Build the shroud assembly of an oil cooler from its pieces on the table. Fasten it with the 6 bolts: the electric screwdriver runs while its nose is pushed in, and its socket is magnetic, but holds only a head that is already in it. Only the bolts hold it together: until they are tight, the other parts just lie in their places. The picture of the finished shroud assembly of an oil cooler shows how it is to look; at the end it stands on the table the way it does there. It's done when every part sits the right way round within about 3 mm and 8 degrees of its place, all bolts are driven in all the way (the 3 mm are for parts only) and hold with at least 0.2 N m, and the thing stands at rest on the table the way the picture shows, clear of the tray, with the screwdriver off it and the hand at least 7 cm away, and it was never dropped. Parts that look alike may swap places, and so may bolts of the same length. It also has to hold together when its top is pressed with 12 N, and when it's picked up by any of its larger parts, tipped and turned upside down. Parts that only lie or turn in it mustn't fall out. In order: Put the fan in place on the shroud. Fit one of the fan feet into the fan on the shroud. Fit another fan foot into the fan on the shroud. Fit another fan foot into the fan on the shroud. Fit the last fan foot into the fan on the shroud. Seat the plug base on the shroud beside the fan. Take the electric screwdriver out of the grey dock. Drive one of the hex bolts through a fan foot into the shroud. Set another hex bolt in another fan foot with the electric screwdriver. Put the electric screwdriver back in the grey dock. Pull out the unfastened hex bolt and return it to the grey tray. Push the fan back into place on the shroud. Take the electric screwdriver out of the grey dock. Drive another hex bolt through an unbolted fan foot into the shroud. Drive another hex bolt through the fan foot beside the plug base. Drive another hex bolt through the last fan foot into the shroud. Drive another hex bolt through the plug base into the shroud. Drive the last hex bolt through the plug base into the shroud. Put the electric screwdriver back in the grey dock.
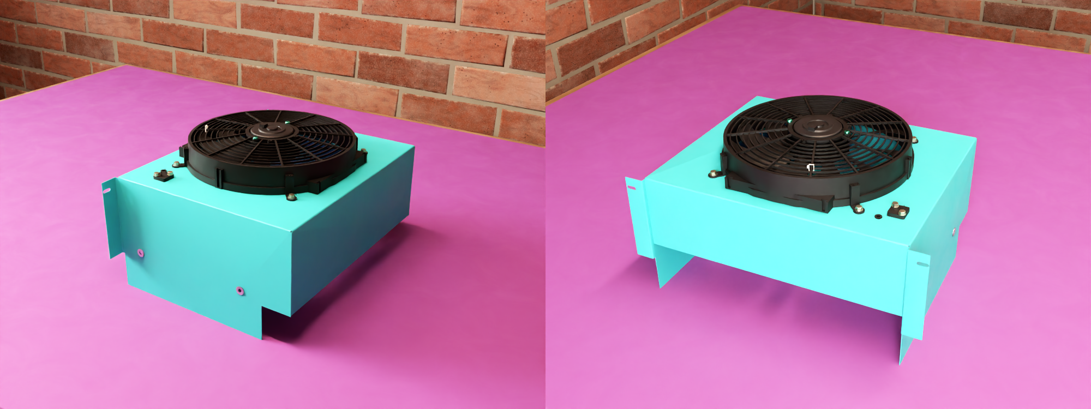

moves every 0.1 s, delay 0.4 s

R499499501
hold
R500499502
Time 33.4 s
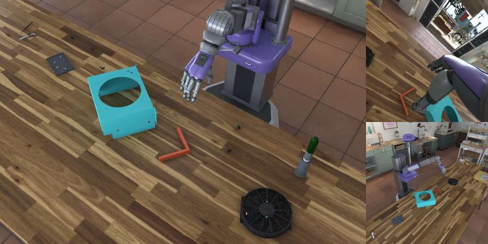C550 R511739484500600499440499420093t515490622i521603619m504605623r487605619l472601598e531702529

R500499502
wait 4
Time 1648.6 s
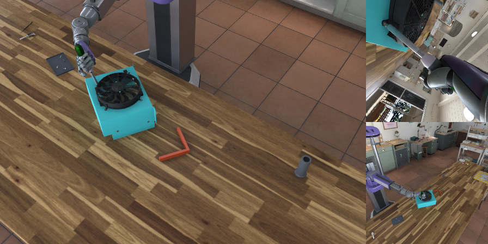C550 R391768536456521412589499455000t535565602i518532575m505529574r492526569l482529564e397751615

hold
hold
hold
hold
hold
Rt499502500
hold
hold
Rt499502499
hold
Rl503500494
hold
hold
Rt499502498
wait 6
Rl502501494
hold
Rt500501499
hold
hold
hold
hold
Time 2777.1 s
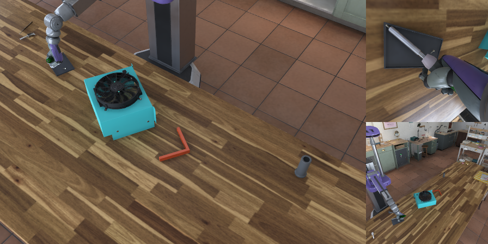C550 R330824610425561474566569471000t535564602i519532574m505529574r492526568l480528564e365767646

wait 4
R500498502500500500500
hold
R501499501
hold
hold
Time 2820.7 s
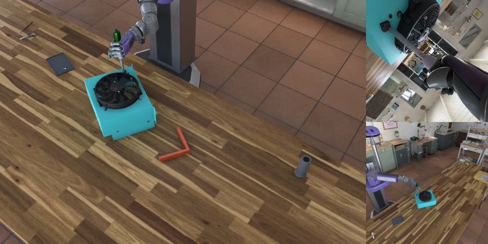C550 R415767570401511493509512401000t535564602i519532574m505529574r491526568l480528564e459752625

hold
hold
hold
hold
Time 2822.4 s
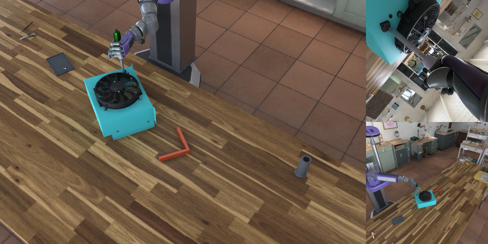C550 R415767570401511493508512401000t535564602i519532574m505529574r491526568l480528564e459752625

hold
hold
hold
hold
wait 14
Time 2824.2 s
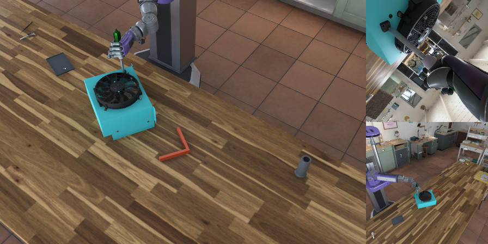C550 R415767570401511493508512401000t535564602i519532574m505529574r491526568l480528564e459752625

hold
hold
hold
hold
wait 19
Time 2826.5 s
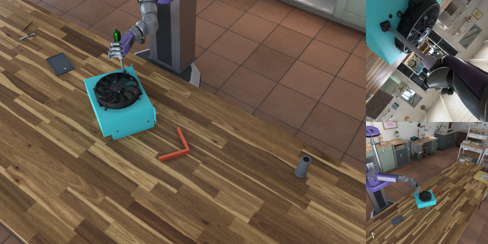C550 R415767570401511493508512401000t535564602i519532574m505529574r491526568l480528564e459752625

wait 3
R499501499
R499501497
R499501497
R499501498
R499501499500500501500
hold
hold
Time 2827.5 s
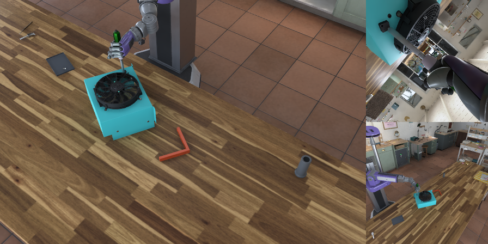C550 R415768569401511493509512401000t535564602i519532574m505529574r491526568l480528564e459752624

Rt498502499
Rt498503498
hold
hold
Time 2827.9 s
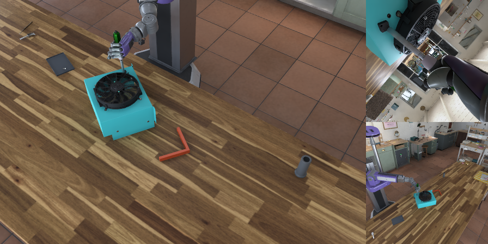C550 R415768568401511493509513401000t535564603i519532574m505529574r491526568l480528564e459752624

hold
hold
hold
Rt498503498
hold
hold
Rt498503499
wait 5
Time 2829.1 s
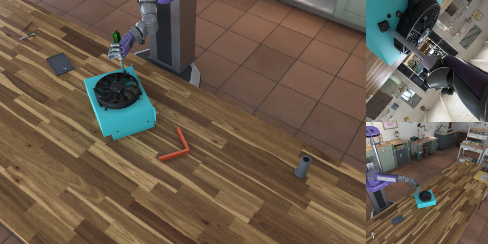C550 R415768568401511493509513401000t535565602i519532575m505529574r491526568l480528564e459752624

Rt498504498
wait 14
R498501499
R498501498t498503497
R499501498
hold
hold
Rt498503499
hold
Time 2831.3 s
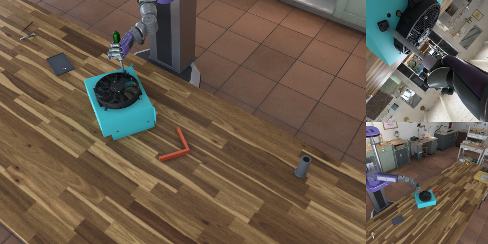C550 R414768568401511492509513401000t534565601i519532574m505529574r491526568l480529564e459752623

hold
R499501500
hold
R499502500
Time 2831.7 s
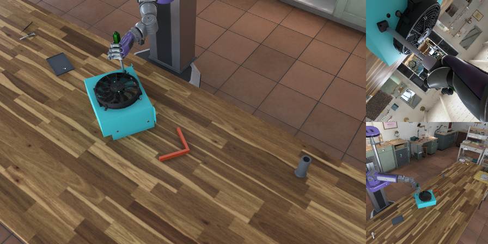C550 R414768568401511492509514401000t534565601i519532574m505529574r491526568l480529564e459752623

Rl502500493
hold
hold
hold
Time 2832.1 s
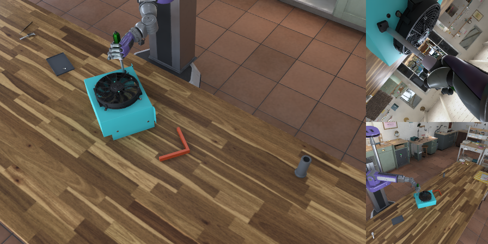C550 R414768568401511492509514401000t534565602i519532574m505529574r491526568l480529564e459752623

R499502500t498504499
hold
hold
hold
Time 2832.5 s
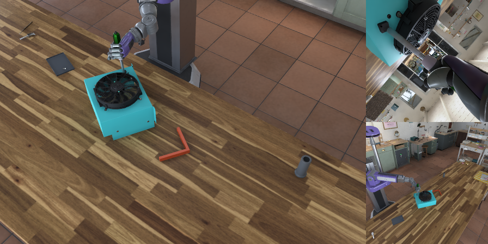C550 R414768568401511492509514401000t534565602i519532574m505529574r491526568l480528564e459752623

Rt498504497
hold
hold
R498502500t498504497
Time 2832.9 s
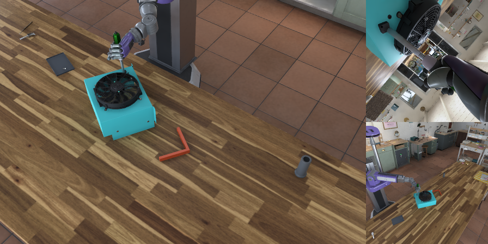C550 R415768568401511492509514401000t534565603i519532575m505529574r491526568l480528564e459752623

hold
hold
hold
R499502500
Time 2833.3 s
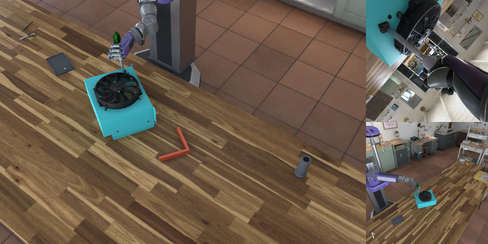C550 R415768568401511492509514401000t534565602i519532574m505529574r491526568l480528564e459752623

Rt499504498
hold
hold
hold
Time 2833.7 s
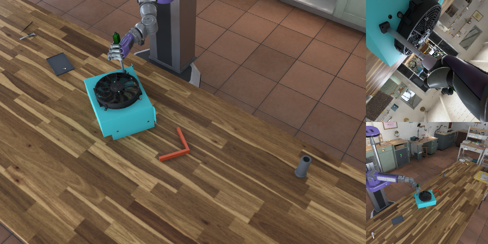C550 R414769568401511492510514401000t534565602i519532574m505529574r491526568l480529566e458753623

Rl503500492
hold
Rl502500491
hold
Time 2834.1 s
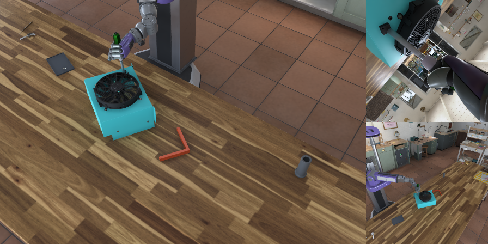C550 R415769568401512492509513401000t535566602i519532575m505529574r491526568l480528565e459752623

hold
Rt499503498
hold
hold
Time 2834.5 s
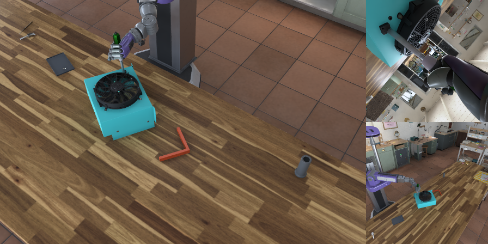C550 R415769568401512492509513401000t535566602i519532575m505529574r491526568l480528565e459752623

hold
R499500502l503501491
R499497504
R499495505t498502499
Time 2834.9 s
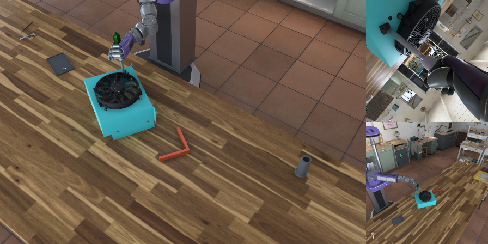C550 R415769568401512492509513401000t535566601i519532575m505529574r491526568l479528565e459752623

R500494505
R500490504t499501499l502501491
R500484503t499500500
R500487502
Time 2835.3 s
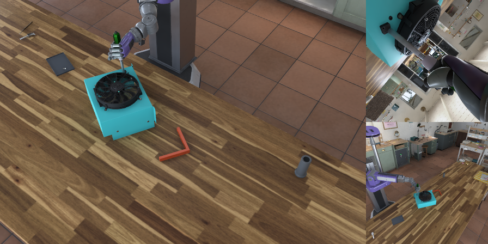C550 R415768569401512492509513401000t535566601i519532575m505529574r491526568l480528565e459752624

Rt499500500
hold
R499498501
hold
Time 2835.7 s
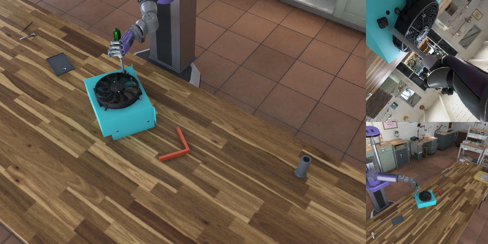C550 R415764570401510493509513401000t535565602i519532574m505529574r492526568l480528565e459749625

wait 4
Rl501501490
hold
hold
hold
Rl502502491
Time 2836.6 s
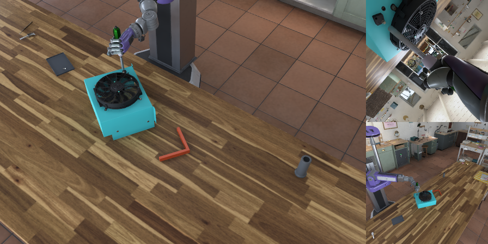C550 R415763570401510493508513401000t535564602i519532574m505529574r492526568l480528564e459749625

hold
hold
hold
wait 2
Rl501501491
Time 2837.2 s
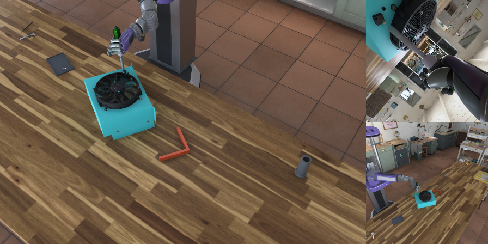C550 R415763570401510493508513401000t535564602i519532574m505529574r492526568l480528564e459749625

hold
hold
hold
hold
hold
hold
hold
hold
hold
hold
hold
Rl502502491
hold
hold
hold
hold
Rl501501491
hold
hold
hold
hold
hold
hold
hold
hold
Rl501502490
hold
hold
hold
hold
hold
hold
Rl502501491
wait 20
Rl501500490
hold
hold
Rl502501491
hold
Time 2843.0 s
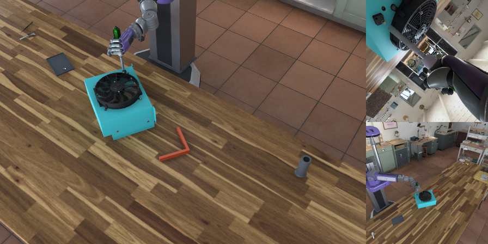C550 R415763570401510493508513401000t535564602i519532574m505529574r492526568l480529564e459749625

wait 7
Rl502502491
hold
hold
hold
Rl501501491
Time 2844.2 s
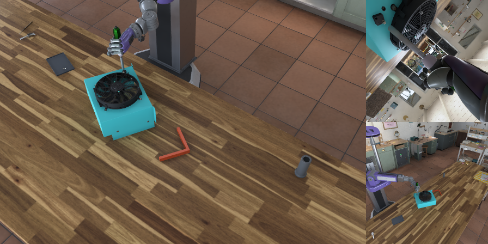C550 R415763570401510493508513401000t535564602i519532574m505529574r491526568l481528564e459749625

hold
hold
hold
hold
Rl502502492
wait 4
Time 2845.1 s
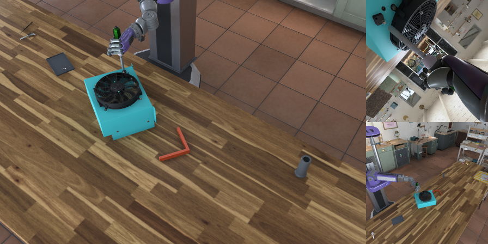C550 R415763570401510493508513401000t535564602i519532574m505529574r492526568l480528564e459749625

hold
hold
hold
hold
hold
Rl501501491
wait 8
R500498501498501497500
R500498501496503493500
R499497501494506490500
R498497502492508487500
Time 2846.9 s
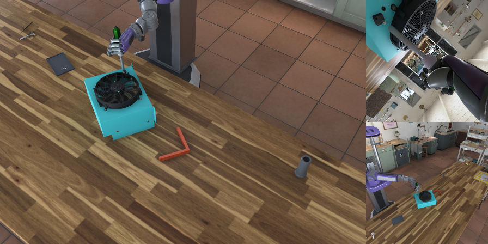C550 R415763570401510493508513401000t535564602i519532574m505529574r492526569l480528564e459749625

R497498502491510485500
R497498502491510485500
R496499502491511486500
R496500504491511487500
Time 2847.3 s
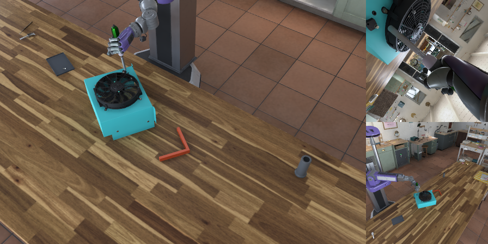C550 R414763570402522499502504400000t535564602i519532574m505529574r492526569l480528564e459746623

R495500504491512487500
R495501504491512487500
R494502504490512487500
R494503504491512487500
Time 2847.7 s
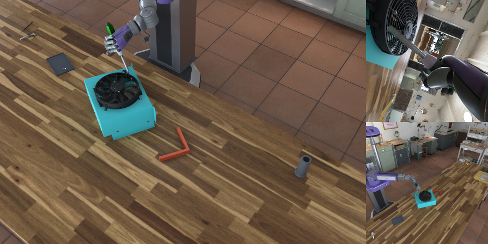C550 R413764571409541509486491401000t535564602i519532574m505529574r492526569l480528564e459742619

R493503505491513487500
R493503505491513488500
R493504506491513488500
R493505506491513488500
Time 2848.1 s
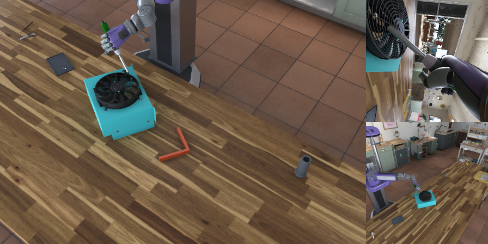C550 R411766573421559517467482407000t535564602i519532574m505529574r492526569l480528564e456739616

R493505506491513488500
R493505506492513489500
R492506506492514489500
R491506506492514488500l502502490
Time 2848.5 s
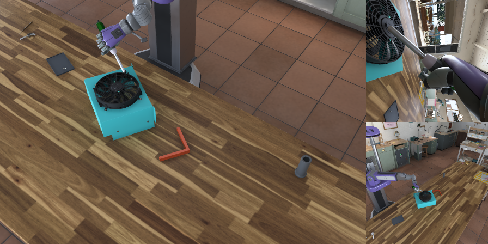C550 R409769575436574522447478418000t535564602i519532574m505529574r491526569l480528564e453736614

R491506507491514488500
R491506508491514489500
R491506507492514489500
R491507507492514489500l501501491
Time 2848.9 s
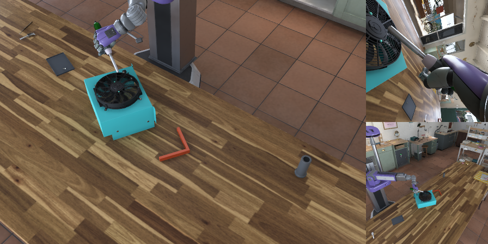C550 R406773577454586523428479433000t535564602i519532574m505529574r491526569l480528564e448735612

R491508507492515489500
R491508508492514489500
R491507508493514489500
R491507508493514489500
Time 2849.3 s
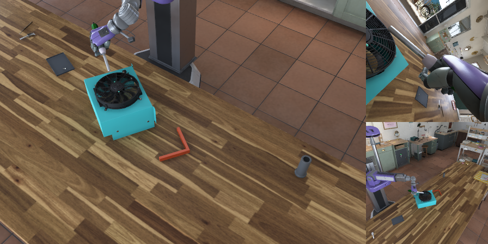C550 R403777580472594519414484452000t535564602i519532574m505529574r491526569l480528564e441734611

R491508508493515490500
R491509508493515490500
R491509508493515489500
R491508508493515489500
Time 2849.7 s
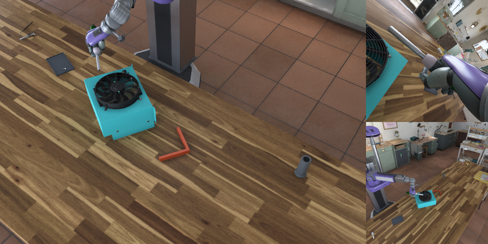C550 R400782582491599512404495473000t535564602i519532574m505529574r491526568l480528564e433733612

R491508509493515490500
R492508509493515490500l502501491
R492508508493515490500
R491508508493516490500
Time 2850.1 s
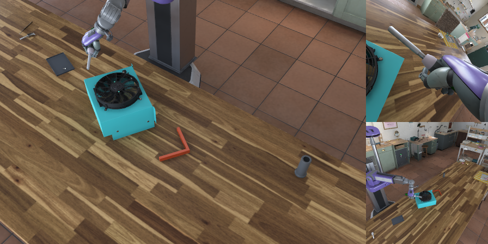C550 R397786585508600502400508495000t535564602i519532574m505529574r491526568l480528564e425734614

R492509508494515490500
R492509509494515489500
R492509508494515489500
R491509508494516490500
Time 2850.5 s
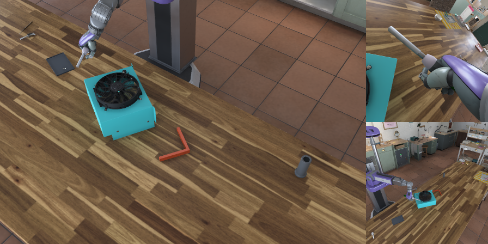C550 R395791587521597488404523515000t535564602i519532574m505529574r491526568l480528564e417736617

R493510508495515490500
R493510509495516490500
R493509508494516490500
R492509508494515490500
